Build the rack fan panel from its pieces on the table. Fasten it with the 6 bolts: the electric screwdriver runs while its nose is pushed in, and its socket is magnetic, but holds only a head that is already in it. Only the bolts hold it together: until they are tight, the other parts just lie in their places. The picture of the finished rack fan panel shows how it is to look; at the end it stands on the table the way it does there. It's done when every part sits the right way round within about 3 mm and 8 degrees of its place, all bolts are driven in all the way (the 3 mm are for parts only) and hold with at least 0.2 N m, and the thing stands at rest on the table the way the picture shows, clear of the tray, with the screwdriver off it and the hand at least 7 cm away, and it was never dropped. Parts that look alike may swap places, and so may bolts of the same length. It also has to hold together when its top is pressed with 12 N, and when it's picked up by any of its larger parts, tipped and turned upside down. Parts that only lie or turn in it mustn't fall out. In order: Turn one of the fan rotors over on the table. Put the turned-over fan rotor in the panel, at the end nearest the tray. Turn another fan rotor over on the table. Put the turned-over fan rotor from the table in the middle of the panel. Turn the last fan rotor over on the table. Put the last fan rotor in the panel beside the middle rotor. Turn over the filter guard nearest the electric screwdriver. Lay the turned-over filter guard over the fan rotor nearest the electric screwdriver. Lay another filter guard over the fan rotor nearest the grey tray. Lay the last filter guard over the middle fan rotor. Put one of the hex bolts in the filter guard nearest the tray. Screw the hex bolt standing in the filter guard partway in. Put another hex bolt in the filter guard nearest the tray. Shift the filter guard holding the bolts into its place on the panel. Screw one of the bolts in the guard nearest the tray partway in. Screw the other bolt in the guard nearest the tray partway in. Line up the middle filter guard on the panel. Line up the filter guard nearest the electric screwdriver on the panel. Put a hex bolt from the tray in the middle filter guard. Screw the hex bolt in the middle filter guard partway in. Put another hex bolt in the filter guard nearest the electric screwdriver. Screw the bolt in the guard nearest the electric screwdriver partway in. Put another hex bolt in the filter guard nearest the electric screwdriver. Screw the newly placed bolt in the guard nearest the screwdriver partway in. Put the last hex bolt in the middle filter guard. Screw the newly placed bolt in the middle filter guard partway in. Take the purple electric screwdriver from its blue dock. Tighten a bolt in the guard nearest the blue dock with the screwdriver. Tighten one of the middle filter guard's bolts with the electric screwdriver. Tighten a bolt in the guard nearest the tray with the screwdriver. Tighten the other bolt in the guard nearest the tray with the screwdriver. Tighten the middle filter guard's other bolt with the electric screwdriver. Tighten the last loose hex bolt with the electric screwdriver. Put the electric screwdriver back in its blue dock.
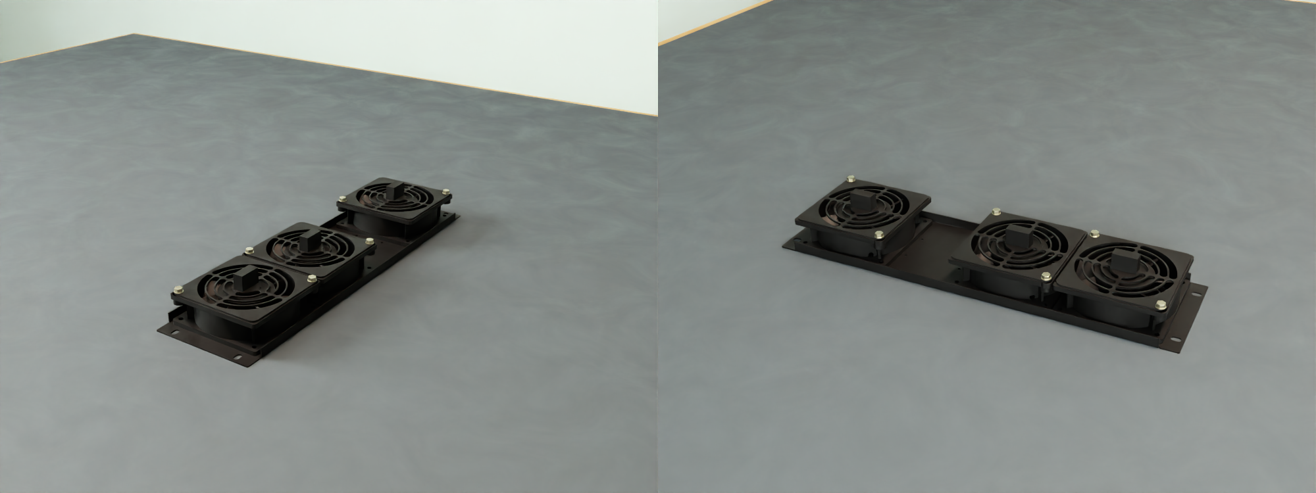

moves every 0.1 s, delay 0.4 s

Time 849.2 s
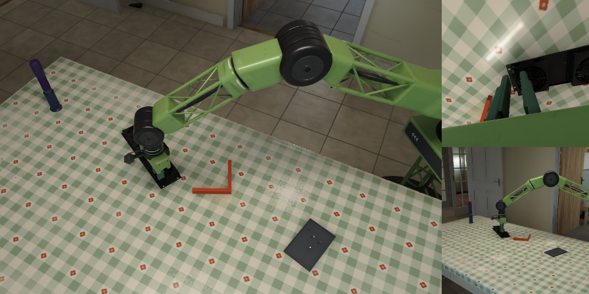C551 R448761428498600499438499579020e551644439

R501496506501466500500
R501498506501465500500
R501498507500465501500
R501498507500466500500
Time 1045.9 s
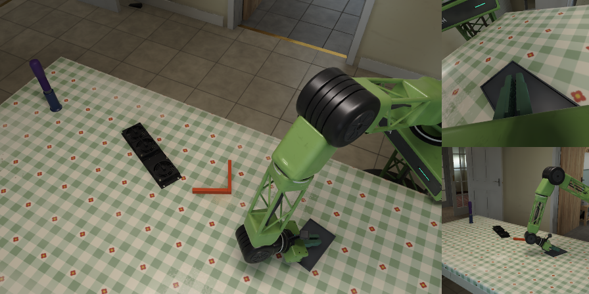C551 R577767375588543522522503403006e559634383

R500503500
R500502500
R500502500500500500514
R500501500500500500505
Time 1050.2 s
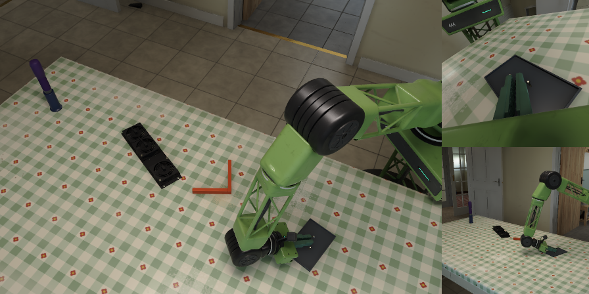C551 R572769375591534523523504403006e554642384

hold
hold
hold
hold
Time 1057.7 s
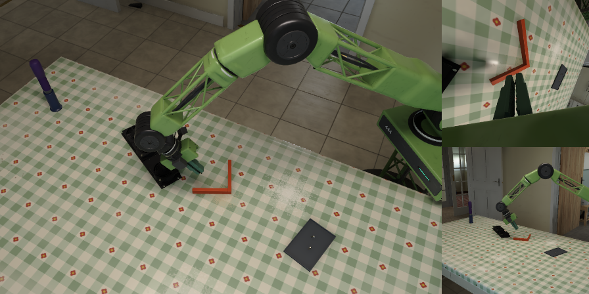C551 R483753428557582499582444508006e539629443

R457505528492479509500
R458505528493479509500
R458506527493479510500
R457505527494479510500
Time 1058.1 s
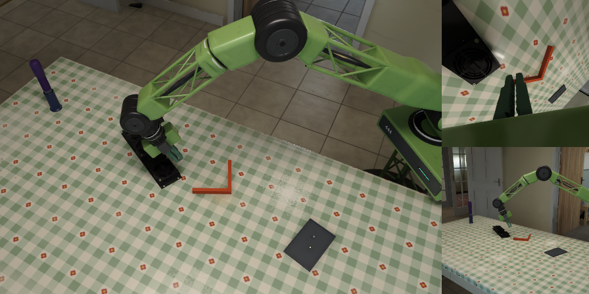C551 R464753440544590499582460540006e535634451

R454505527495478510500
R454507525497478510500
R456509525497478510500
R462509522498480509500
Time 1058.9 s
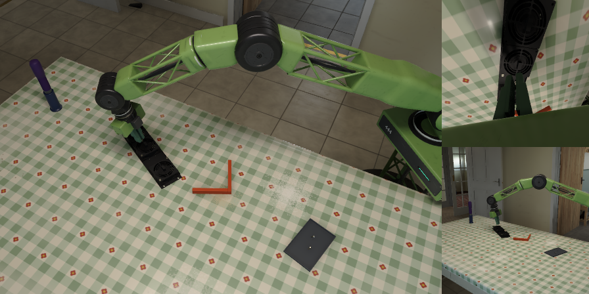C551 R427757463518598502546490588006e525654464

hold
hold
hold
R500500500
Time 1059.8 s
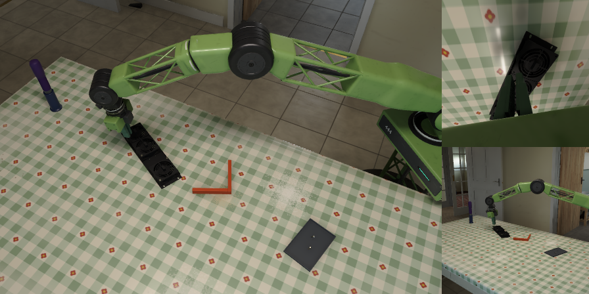C551 R416760470509599504529494595006e522663468

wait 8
R500502500
R500508499
R500513499
R500513499
R500511499
R500509498
R500507499
R500503500
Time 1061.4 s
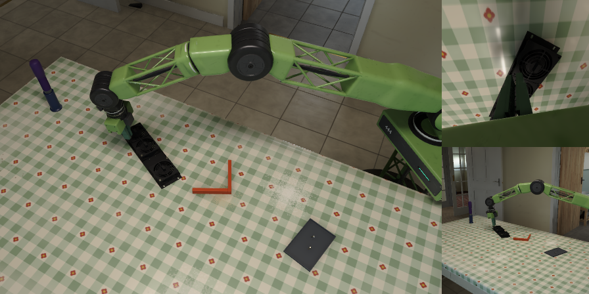C551 R416762470509599504529494595006e521664467

hold
hold
hold
hold
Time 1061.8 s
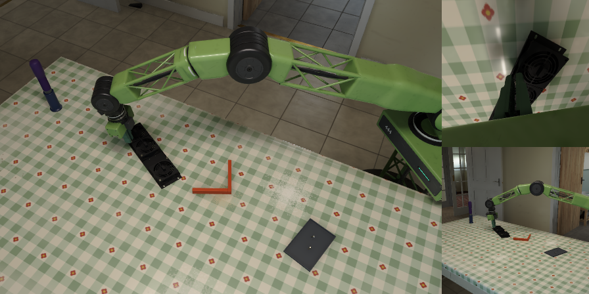C551 R416766469509599504529494595006e521666467

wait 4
R499500500
R499501501
hold
R500502500
R499502500
hold
R500501501
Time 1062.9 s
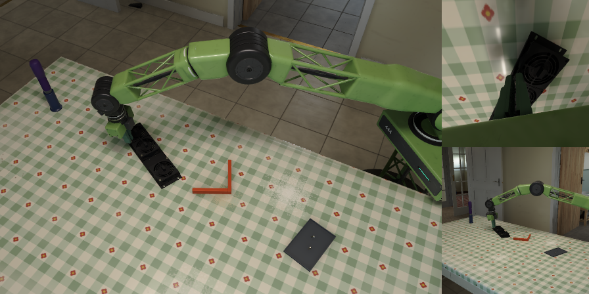C551 R416767470509599504529494595006e520667467

hold
hold
hold
hold
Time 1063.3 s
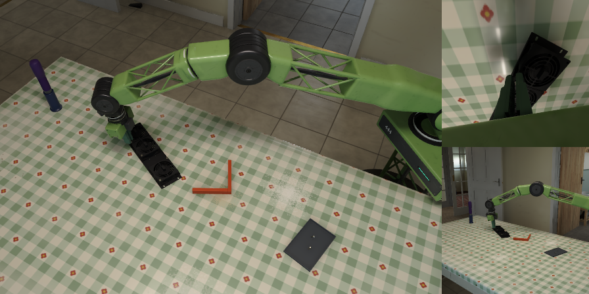C551 R416768470509599504529494595006e520668467

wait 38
R499501499
R499502499
R500502500
R500501501
R500502501
hold
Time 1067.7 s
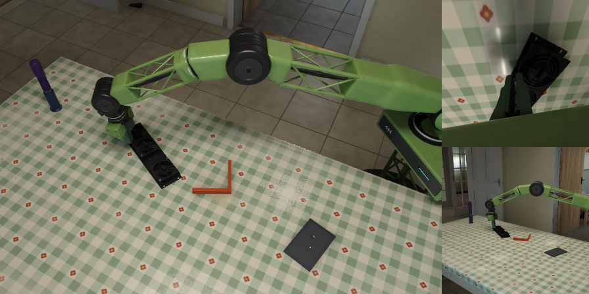C551 R416768470509599504529494595006e520668467

hold
hold
hold
hold
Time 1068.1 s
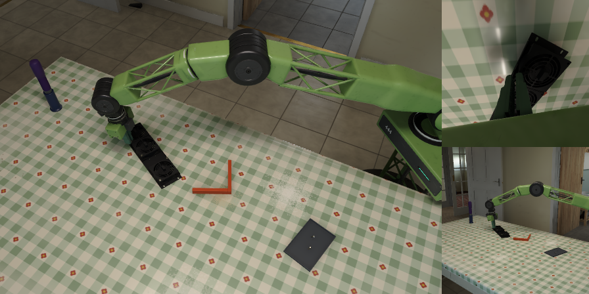C551 R416768470509599504529494595006e520668467

hold
hold
R500502499
hold
R501502500
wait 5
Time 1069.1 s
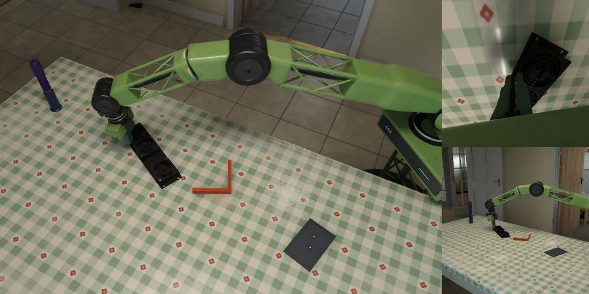C551 R416768470509599504529494595006e520668467

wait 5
R501503500
hold
hold
R501502500
hold
hold
hold
hold
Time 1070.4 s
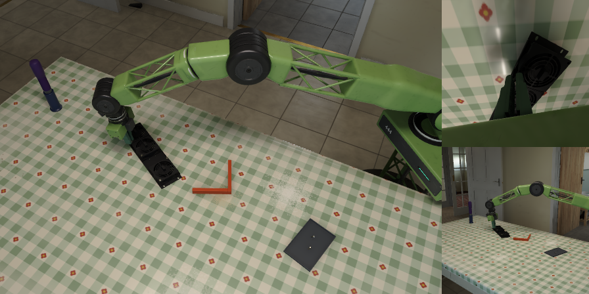C551 R416768470509599504529494595006e520668467

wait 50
R501502500500500500500
R500502500498500503500
R500502499496500505500
R500503500497509505500
R500503501499520502500
R501503501500531500500
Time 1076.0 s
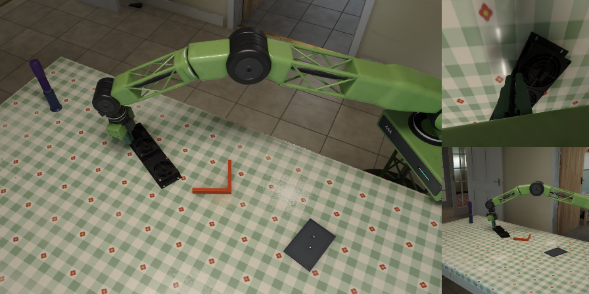C551 R416768470508600504529494595006e520667467

R501503502500538500500
R501503502500542500500
R502503502500543500500
R502502501500543500500
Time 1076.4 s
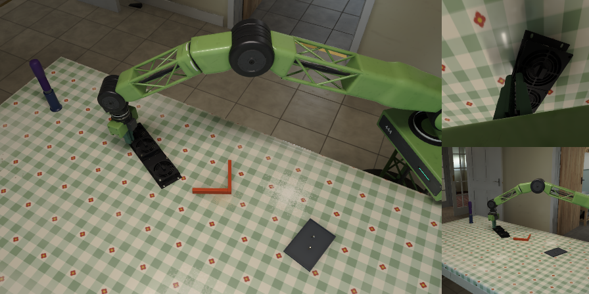C551 R416768470503600499547499588006e522662469

R502502501500543500500
R502502500500542500500
R502502500500541500500
R502502500500541500500
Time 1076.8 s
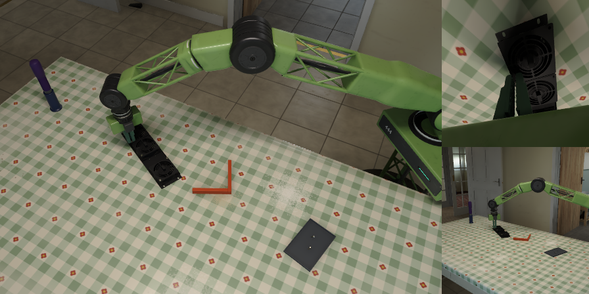C551 R417768472502600498590499545006e523660470

R502502499500542500500
R501502499500538500500
R501502499500532500500
R500503499500521500500
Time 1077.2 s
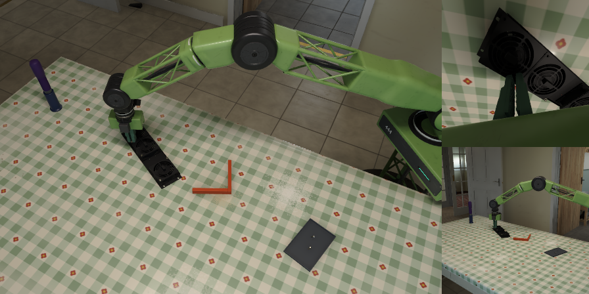C551 R419768472500600497599499485006e524657471

R500503500500510500500
hold
hold
hold
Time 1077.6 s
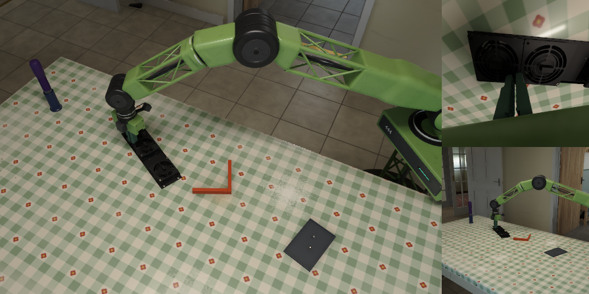C551 R420768472499600498578500438006e525654470

hold
hold
hold
hold
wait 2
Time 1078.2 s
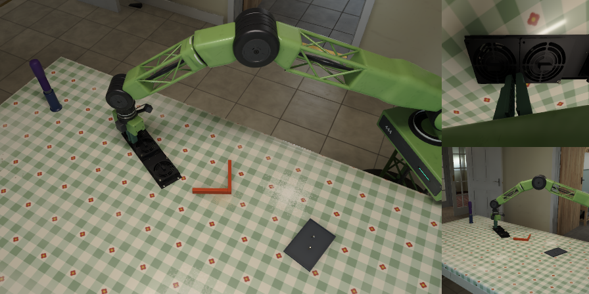C551 R420768472499600497575499434006e525654470

hold
R500502500500507500500
R500502499500518500500
R501502499500528500500
R501502498500535500500
R501502498500539500500
R500502498500540500500
R500502498500539500500
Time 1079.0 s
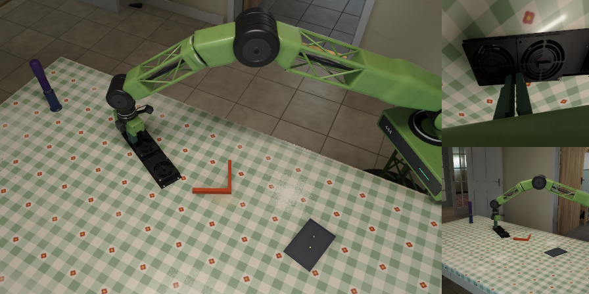C551 R420768472498600497570499429006e525654470

R500502498500539500500
R500503498500539501500
R499503498500539501500
R499503498499540500500
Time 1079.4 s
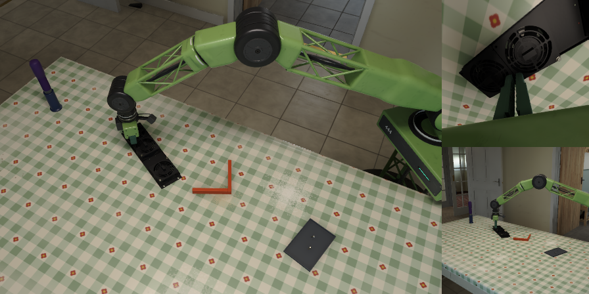C551 R421768471497600499525500403006e525653468

R499503499499541500500
R498503499499541500500
R498503499500540500500
R498503499500540500500
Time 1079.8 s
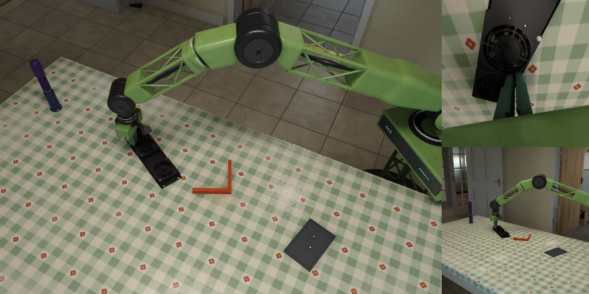C551 R421768469496600502462500408006e525652467

R498503499500541500500
R498503500499541500500
R498503500499541500500
R497503501500541500500
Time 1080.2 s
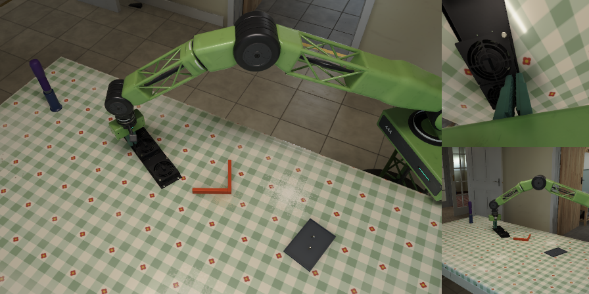C551 R421768468498600503416500445006e525654466

R497503501500542500500
R497503501500542501500
R498503502500542501500
R498503502500542501500
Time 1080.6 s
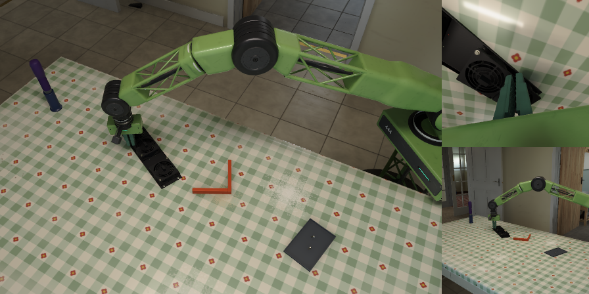C551 R419768467500600503400500503006e524657466

R498503502500543500500
R498503501500540500500
R499503501500533501500
R499503501500524501500
